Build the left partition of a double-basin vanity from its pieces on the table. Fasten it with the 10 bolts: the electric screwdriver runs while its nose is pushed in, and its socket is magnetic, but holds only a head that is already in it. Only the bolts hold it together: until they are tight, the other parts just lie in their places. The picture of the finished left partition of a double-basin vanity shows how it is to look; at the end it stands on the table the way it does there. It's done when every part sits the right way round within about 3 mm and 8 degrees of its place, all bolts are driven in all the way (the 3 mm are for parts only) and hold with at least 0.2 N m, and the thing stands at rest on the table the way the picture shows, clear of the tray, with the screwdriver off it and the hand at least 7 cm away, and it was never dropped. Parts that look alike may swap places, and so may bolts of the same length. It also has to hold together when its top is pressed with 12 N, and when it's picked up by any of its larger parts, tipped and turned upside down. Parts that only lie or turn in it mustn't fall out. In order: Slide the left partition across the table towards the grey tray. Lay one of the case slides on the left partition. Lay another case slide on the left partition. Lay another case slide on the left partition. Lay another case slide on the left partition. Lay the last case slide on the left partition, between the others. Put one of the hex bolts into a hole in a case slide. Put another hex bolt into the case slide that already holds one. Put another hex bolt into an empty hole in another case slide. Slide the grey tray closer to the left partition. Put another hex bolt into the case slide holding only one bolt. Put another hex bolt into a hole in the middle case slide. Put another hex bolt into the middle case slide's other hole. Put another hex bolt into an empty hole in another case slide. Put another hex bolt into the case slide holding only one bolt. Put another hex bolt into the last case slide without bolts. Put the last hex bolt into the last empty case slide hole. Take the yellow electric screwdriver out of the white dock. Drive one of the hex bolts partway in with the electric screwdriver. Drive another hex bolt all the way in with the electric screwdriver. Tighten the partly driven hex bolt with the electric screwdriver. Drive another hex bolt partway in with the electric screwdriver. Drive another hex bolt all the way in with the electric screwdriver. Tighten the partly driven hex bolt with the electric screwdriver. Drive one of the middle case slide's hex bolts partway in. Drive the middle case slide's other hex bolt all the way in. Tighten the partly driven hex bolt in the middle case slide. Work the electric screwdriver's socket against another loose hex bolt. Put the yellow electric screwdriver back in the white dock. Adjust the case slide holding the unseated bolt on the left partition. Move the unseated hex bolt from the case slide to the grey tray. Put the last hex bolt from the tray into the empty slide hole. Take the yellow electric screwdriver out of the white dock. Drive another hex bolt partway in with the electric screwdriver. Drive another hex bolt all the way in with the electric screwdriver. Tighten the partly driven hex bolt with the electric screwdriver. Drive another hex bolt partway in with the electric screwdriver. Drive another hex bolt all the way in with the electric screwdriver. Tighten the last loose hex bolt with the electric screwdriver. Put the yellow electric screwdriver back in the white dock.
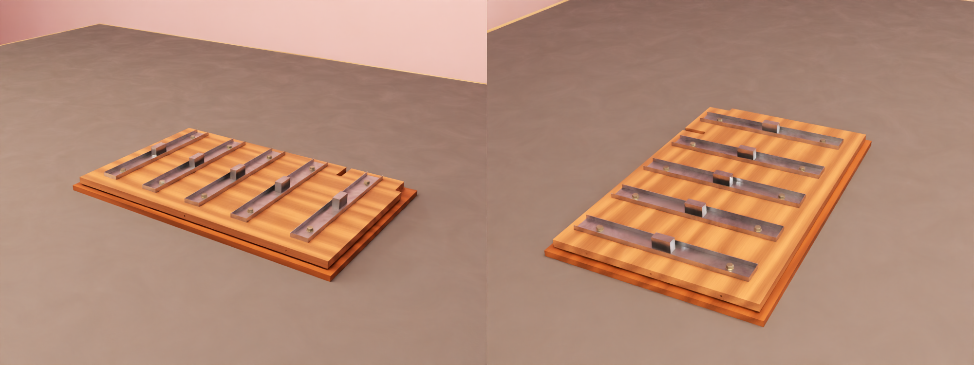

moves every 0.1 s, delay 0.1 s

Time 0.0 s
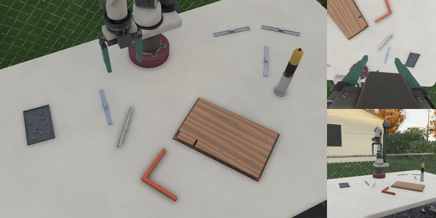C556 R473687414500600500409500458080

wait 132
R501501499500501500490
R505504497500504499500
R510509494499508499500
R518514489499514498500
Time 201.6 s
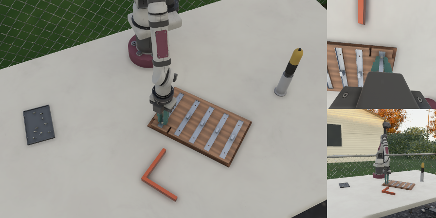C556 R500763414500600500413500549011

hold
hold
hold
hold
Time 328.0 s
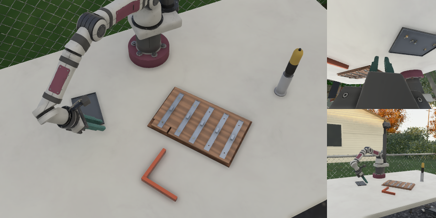C556 R445759408551580532456493589017

R461507513499513490500
R468508511498510492500
R478508508498508494500
R488508505
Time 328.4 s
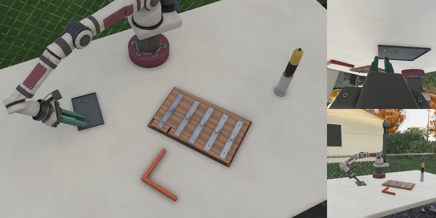C556 R430762413566572520472499596017

R496507502
R500505500500500500500
R500504499
R500502500
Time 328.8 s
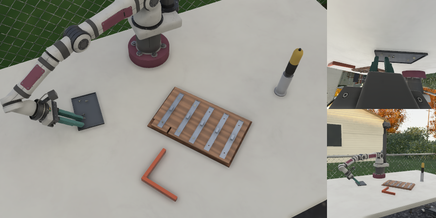C556 R428764414568571518474500597017

hold
hold
hold
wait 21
R500501500500502500494
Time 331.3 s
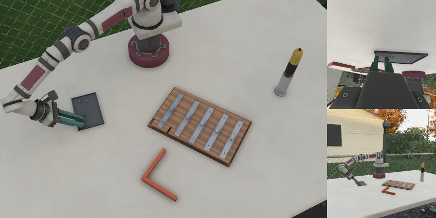C556 R428765414568571518474500597017

R500502500500505500500
R500502500501508500500
R500503499501508500500
R500503499500507500500
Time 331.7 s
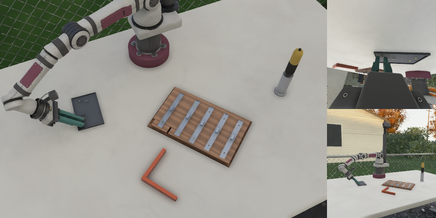C556 R428766414570571512483500599011

R500502500
R500501500
hold
hold
hold
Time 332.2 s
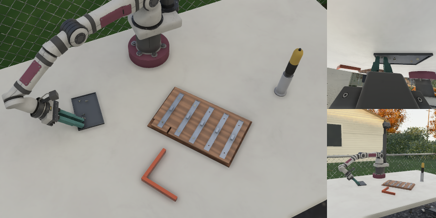C556 R428766414570571510487500599011

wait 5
R500501500
R500502500
hold
R500501500500500500497
hold
hold
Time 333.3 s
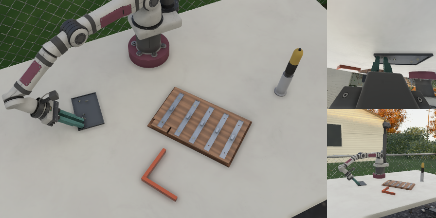C556 R428766414570571510487500599011

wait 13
R500500500
R500498500
R500496500
R500493500
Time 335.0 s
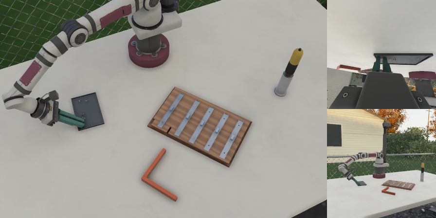C556 R428766414570571510487500599007

R505491502501499501500
R511490503501497502500
R521490505502495504500
R530490507503493506500
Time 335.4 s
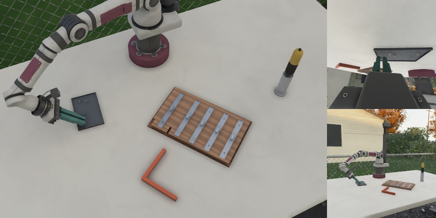C556 R431762415568572512484499599007

R539489507503490507500
R545489506504488509500
R547492505503487510500
R547495504502487510500
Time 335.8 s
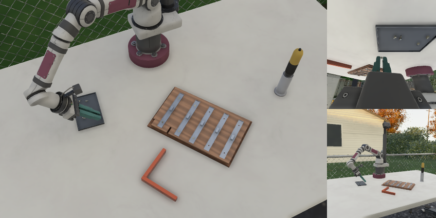C556 R448758417555580525470491595007

R547496504501486511500
R547496504500486511500
R547497504499487511500
R547497504497487510500
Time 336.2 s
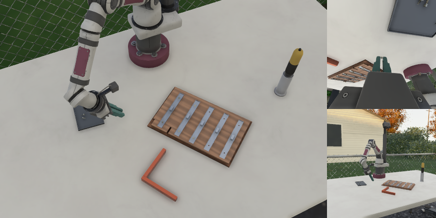C556 R466757419538586533455485588007

R548495506496487509500
R548493508495488509500
R548494510493488508500
R547497511492487507500
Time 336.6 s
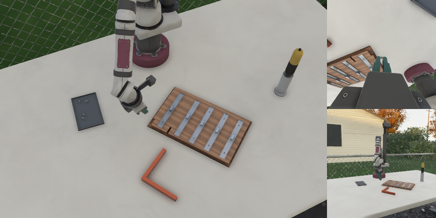C556 R486755422517593533442482579007

R547497511492487505500
R547496511491488504500
R548497510490488503500
R549499509490487501500
